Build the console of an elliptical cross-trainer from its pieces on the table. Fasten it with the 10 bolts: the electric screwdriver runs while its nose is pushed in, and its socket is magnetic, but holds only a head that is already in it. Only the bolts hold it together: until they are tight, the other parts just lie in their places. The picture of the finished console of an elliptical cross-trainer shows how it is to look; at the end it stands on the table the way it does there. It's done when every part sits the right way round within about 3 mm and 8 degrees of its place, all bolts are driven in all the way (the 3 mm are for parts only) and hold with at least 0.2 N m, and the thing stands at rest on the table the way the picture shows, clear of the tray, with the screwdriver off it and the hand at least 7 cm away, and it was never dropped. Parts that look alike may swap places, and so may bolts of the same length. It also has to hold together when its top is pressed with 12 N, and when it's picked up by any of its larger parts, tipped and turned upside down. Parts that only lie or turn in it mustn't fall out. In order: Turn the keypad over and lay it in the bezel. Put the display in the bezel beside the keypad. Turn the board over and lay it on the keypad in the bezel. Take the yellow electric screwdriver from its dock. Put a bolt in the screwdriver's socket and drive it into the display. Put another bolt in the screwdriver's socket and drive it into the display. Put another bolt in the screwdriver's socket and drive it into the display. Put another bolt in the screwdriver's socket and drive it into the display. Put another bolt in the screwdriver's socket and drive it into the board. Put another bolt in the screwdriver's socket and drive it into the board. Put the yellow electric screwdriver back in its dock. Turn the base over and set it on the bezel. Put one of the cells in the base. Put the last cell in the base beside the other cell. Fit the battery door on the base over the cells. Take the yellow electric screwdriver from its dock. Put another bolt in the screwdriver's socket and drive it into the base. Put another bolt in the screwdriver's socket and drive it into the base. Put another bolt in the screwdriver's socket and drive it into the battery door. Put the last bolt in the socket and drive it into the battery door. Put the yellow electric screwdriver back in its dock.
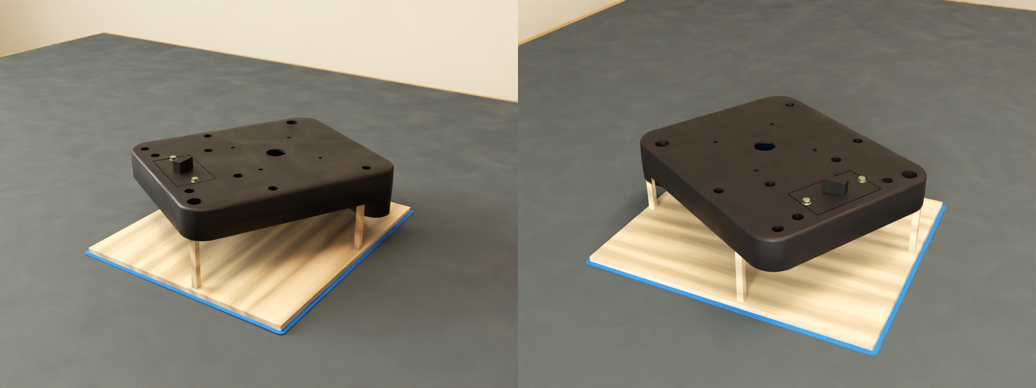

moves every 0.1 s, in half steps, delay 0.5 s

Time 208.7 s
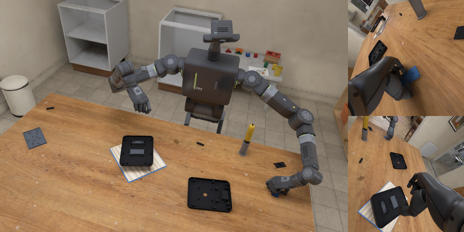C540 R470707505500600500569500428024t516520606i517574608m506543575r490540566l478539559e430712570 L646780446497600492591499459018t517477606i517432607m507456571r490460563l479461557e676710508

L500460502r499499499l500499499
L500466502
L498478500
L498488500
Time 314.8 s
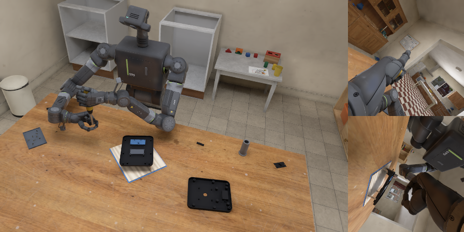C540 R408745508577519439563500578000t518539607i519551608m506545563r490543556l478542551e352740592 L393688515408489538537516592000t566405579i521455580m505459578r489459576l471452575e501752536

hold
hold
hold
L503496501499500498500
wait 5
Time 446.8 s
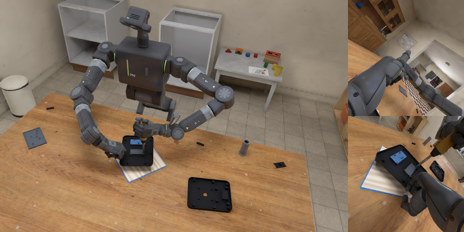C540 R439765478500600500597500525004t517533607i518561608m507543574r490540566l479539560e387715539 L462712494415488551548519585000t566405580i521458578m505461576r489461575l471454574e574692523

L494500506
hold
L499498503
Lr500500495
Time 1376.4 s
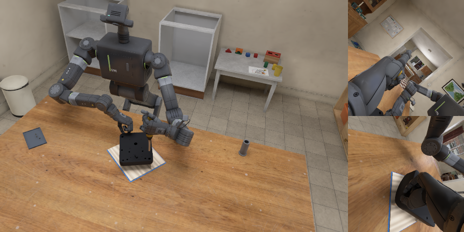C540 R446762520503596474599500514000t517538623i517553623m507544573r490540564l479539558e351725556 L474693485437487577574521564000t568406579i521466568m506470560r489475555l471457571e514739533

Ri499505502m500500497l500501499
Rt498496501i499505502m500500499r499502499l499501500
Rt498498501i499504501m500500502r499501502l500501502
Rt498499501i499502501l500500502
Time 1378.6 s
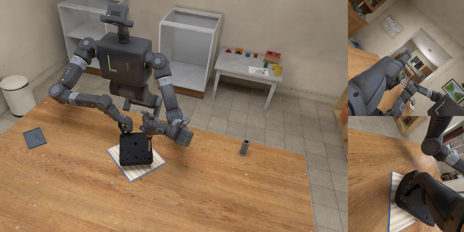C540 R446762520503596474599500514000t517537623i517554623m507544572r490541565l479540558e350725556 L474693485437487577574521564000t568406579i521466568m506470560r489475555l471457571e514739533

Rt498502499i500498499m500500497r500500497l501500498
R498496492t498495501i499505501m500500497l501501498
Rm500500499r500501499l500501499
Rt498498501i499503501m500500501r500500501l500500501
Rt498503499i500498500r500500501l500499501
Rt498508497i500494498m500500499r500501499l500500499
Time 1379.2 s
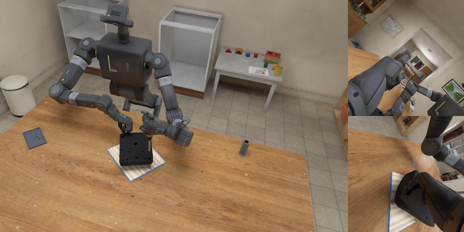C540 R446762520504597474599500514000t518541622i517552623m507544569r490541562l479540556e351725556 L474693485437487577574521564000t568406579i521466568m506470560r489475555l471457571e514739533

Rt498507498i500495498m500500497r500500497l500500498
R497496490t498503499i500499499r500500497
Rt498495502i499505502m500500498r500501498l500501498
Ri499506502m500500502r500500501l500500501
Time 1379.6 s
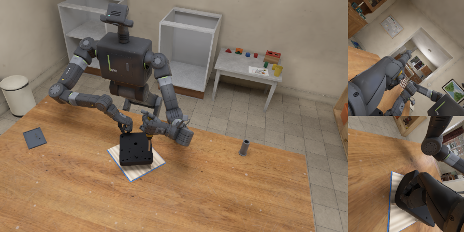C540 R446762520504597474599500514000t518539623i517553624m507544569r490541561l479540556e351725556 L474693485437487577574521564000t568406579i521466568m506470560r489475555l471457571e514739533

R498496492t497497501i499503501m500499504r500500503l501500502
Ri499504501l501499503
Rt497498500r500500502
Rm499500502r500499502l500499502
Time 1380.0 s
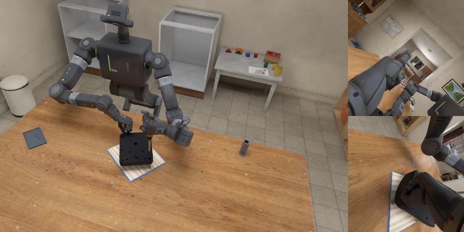C540 R446762520504597474599500514000t518540623i517552623m507544566r490541558l478540553e351725556 L474693485437487577574521564000t568406579i521466568m506470560r489475555l471457571e514739533

Ri499505502
Ri499504501r500500502
Rt497500500i499503501r500500501
Rt497499500m500500499r500500499e509518508
Rt497501500i499502501l500501499
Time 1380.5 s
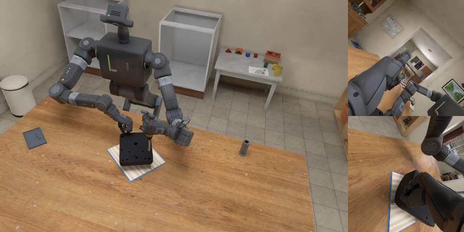C540 R446762520503597474599500514000t518538623i517553624m506543571r490540563l479539557e351725556 L474693485437487577574521564000t568406579i521466568m506470560r489475555l471457571e514739533

Rm500500498
Rr500501498l500501498
Rt497500500i499503501
Rt497499500
Rt497498500i499504501m500500501r500500501l501499501
Rr500499502
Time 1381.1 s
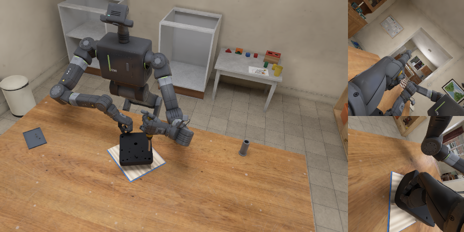C540 R446762520504597474599500514000t518538623i517553624m506543570r490541562l479540557e352728557 L474693485437487577574521564000t568406579i521466568m506470560r489475555l471457571e514739533

Ri499505501m500500502l500500502
Rr500500502
Rt497500500i499503501l500500501
Rt498503499i500499500m500500499r500500499l500500499
Rt498507498i500496499m500500497r500500497l500500498
Rt498506498l501501498
Rt498503499i500498499m500500497r500500497l501501498
Rt497500500i499501500m500500497r500500497l500501498
Rt497499501i499502501r499501498l500500498
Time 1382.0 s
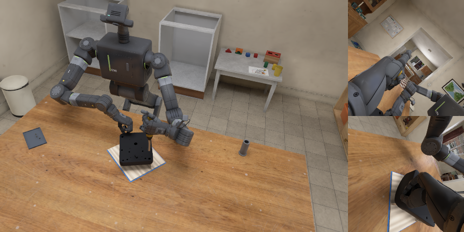C540 R446762520504597474599500514000t518538623i517553623m506543571r490541563l479540557e352728557 L474693485437487577574521564000t568406579i521466568m506470560r489475555l471457571e514739533

Rt497498500i499503501m500500499r499501500l500500499
Rt497497500i499504501m500500501r500500501l500499501
Rm500500503r500500502l500499502
Rt497497501m500500503r500500503l500499502
Rt498501500i500501501r500500502
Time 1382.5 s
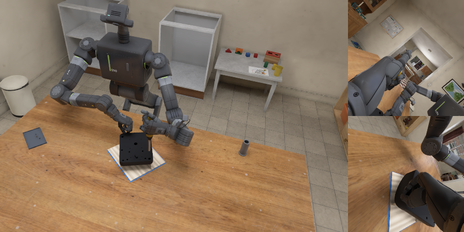C540 R446762520504597474599500514000t518540623i517552623m506544567r490541559l479541554e352728557 L474693485437487577574521564000t568406579i521466568m506470560r489475555l471457571e514739533

Rt498506499i500496499m500500499r500500499l501500500
Rt498508497i500494498m500500497r500500497l501501498
Rt498505499i500497499
Rt498501500i499500500m500500497r500501497l500501498
Rt498499500i500502500m500501498
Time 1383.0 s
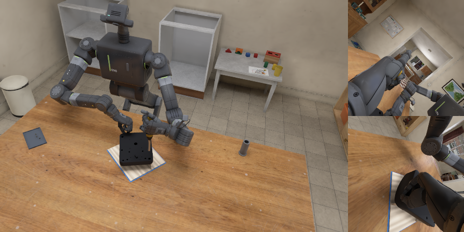C540 R446762520504597474599500514000t518539623i517553623m506544569r490541562l478540555e352728557 L474693485437487577574521564000t568406579i521466568m506470560r489475555l471457571e514739533

Rt497498500i499503501m500501500r500501500
Rt497498500i499504501m500500502r500500502l500500501
Rt497497501m500499503r500499503l500499502
Rm500499503r500499503l501499503
Rm500500503r500499503
Rl500500502
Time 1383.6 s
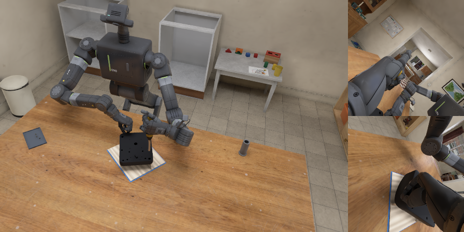C540 R446762520504597474599500514000t518540623i517552623m506545565r490542558l479541553e352728557 L474693485437487577574521564000t568406579i521466568m506470560r489475555l471457571e514739533

Ri499504502m500500502
Rt497497501r500500501
Ri499505502m500500501l500500501
Rm500500501r500500501
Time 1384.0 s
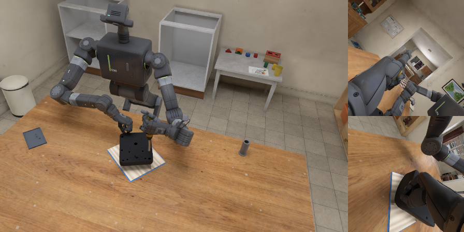C540 R446762520504597474599500514000t518539623i517553623m506544570r490541562l479540556e352728557 L474693485437487577574521564000t568406579i521466568m506470560r489475555l471457571e514739533

hold
Rm500500501r500500501
Rm500500501l501499501
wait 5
Rm500500501
hold
hold
Rr500500501
hold
hold
hold
hold
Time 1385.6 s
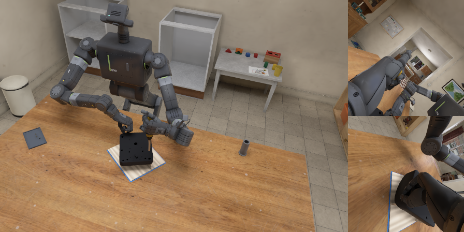C540 R446762520503597474599500514000t518538624i517552624m506544573r490541565l479539558e352728557 L474693485437487577574521564000t568406579i521466568m506470560r489475555l471457571e514739533

hold
R499496490
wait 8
R499498488
hold
R497498490t497497500
hold
hold
hold
hold
hold
Re508514506
hold
hold
hold
hold
hold
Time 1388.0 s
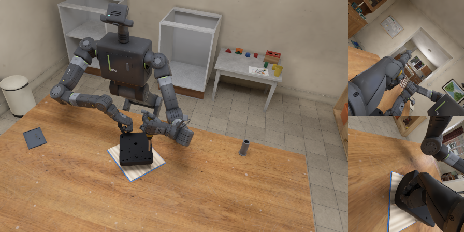C540 R446762520504597474599500514000t518537623i518552624m506544573r490541565l479539558e352728557 L474693485437487577574521564000t568406579i521466568m506470560r489475555l471457571e514739533

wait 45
R498496492t497498501
R496496501t497497501i498507502
R495494512t497496501i498508502m500500501l500500501
R496478522t497495500i498508501r500500501
R497460526i499505500
R496446522
R494448516
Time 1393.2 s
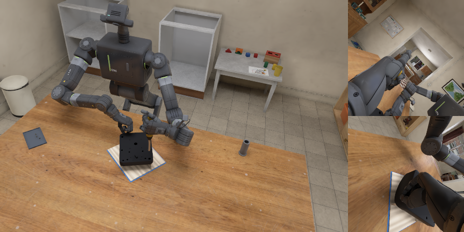C540 R446762520503597474599500514000t518537624i517552624m506544573r490541565l479539558e352729558 L474693485437487577574521564000t568406579i521466568m506470560r489475555l471457571e514739533

R495456510
R496466509
R498480507
hold
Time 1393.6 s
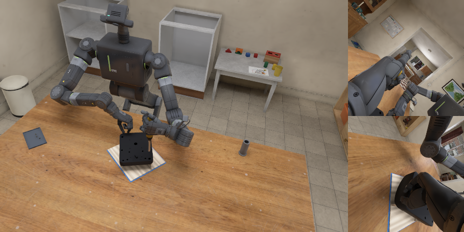C540 R446757523504596473599500513005t515532624i516561625m506544574r490541566l479539559e351728558 L474693484437487577574521564000t568406579i521466568m506470560r489475555l471457571e514739533

hold
hold
hold
hold
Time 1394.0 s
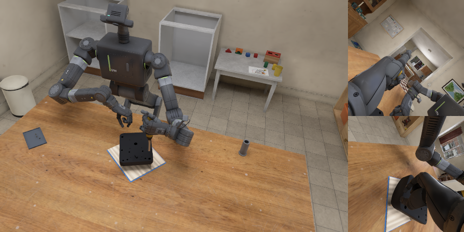C540 R445749525504596473599500513006t515532624i515561625m506544574r490541566l479539559e350725556 L474693485437487577574521564000t568406579i521466568m506470560r489475555l471457571e514739533

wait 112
Rt500499501i500501501
Rt500492502i499510502
Rt500478503i499526502
Rt500465500i499537499
Rt500465497i500532496
Ri501518496
hold
hold
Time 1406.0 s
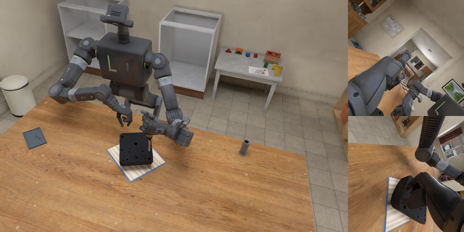C540 R445749525504596473599500513014t515527625i515568627m506544574r490541566l479539559e350725556 L474693485437487577574521564000t568406579i521466568m506470560r489475555l471457571e514739533

hold
hold
hold
hold
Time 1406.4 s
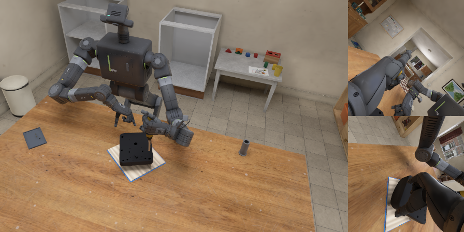C540 R445749525504596473599500513068t515490624i515602625m506544574r490541566l479539559e350725556 L474693485437487577574521564000t568406579i521466568m506470560r489475555l471457571e514739533

hold
R494498502t500503501i500497501
R478500502t500508502i500491501
R457504502502500499500t500511501i500488500
R431506499504500501500t500512500i500490496
R410508499506498500500t500509497i500491490
R394512495507498502500t500509492i500489483
R388516495507498502500t501512484i501489486
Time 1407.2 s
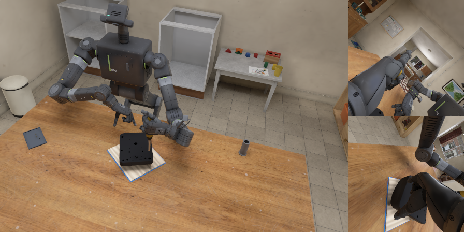C540 R444749525504596473599500513065t515491624i515598626m506544574r490541566l479539559e349725556 L474693485437487577574521564000t568406579i521466568m506470560r489475555l471457571e514739533

R384518496507500502500t501510485i501490492
R383516499506500500500t501510490i502490498
R383514499506500500500t501511496i502488500
R384514496507498502500t501511499i501488501
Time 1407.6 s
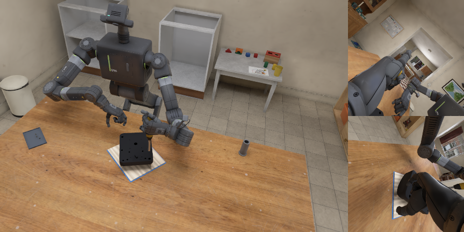C540 R428751524504597477599500514042t515506622i515582615m506544574r490541566l479539559e337725564 L474693485437487577574521564000t568406579i521466568m506470560r489475555l471457571e514739533

R386514494507498502500t501509499i500495500
R390512492507498502500t500506500i500496500
R386512494509498502500t500506500
R384512494509500502500t500499500i501496499
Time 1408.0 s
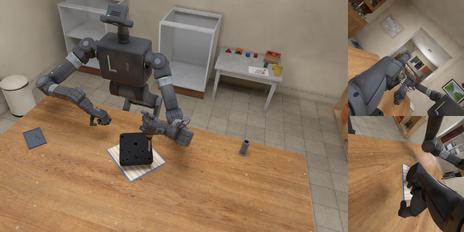C540 R406754523503598481599500514021t517520607i518568607m506544574r490541566l479539559e324723575 L474693485437487577574521564000t568406579i521466568m506470560r489475555l471457571e514739533

R386512496507500502500t501504497i502490495m500500498r500500498l500500498
R387512497507500502500t501512493i503485491m500500497r500500497l500500497
R387514497507498502500t502516492i503486491m500500497e481480520
R387516497507498502500t500498503i498509505m500500502r500500502l500500502
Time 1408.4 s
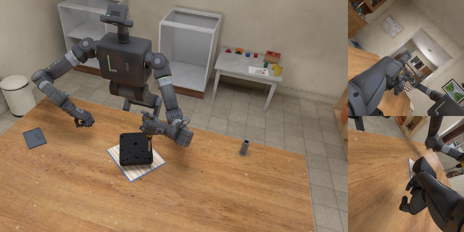C540 R384757522502599485599500516007t517531607i518561608m506544574r490541566l479539559e317720584 L474693485437487577574521564000t568406579i521466568m506470560r489475555l471457571e514739533

R389514499507498502500t500496503m500500502r500500502l500500502
R392512500507498502500t499495503m500500502r500500502
R389510497507500502500m500500501l500500501
R388510495507500502500t500499501
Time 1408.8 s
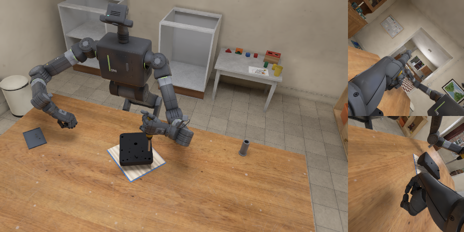C540 R362760521502600490599500516000t518538602i520550603m506544571r490541563l479539557e312717590 L474693485437487577574521564000t568406579i521466568m506470560r489475555l471457571e514739533

R393512496507500502500t500500501
R403514497505498503500
R424522497503498503500
R448532499503498503500
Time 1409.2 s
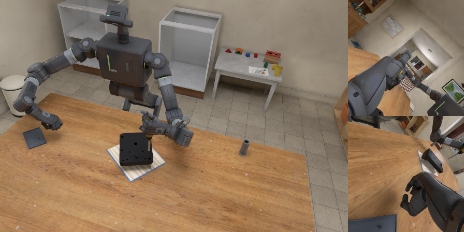C540 R340763521501600495599499517003t517534606i518560608m506543574r490541566l479539559e311714591 L474693485437487577574521564000t568406579i521466568m506470560r489475555l471457571e514739533

R473536500
R490530501
R498518501
hold
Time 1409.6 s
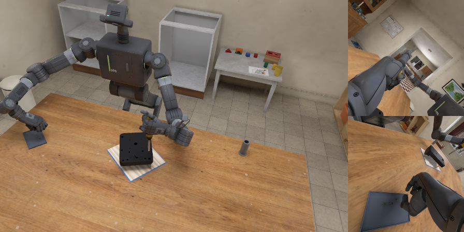C540 R321766520501600498598499518003t518534607i518560608m506543574r490541566l479539560e312713587 L474693485437487577574521564000t568406579i521466568m506470560r489475555l471457571e514739533

hold
hold
hold
hold
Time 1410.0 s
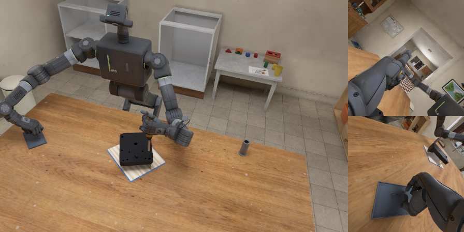C540 R317772520500600499598500518003t518534607i518560608m506543574r490541566l479539560e314714584 L474693485437487577574521564000t568406579i521466568m506470560r489475555l471457571e514739533

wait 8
R501502504
R500506506
R500510508e499498502
R498510509
R500510506
R500510506
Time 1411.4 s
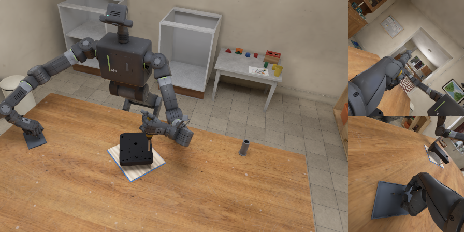C540 R317773519500600499598500518003t518534607i518560608m506543574r490541566l479539560e314714584 L474693485437487577574521564000t568406579i521466568m506470560r489475555l471457571e514739533

R500510506
R500510506
R500510506
R501510504
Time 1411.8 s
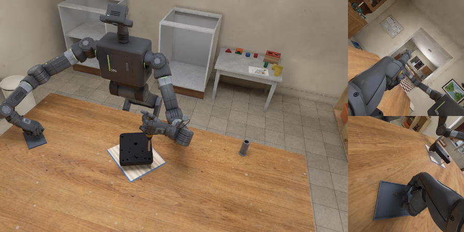C540 R317775521500600499598500518003t518534607i518560608m506543574r490541566l479539560e314714585 L474693485437487577574521564000t568406579i521466568m506470560r489475555l471457571e514739533

R501512502
R500512500
R501512502
R501510502
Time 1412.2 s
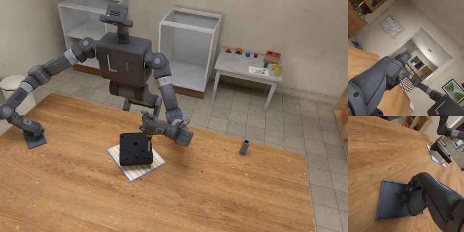C540 R317777521500600499598500518003t518534607i518560608m506543574r490541566l479539560e314715585 L474693485437487577574521564000t568406579i521466568m506470560r489475555l471457571e514739533

R501506502
R499496502
hold
hold
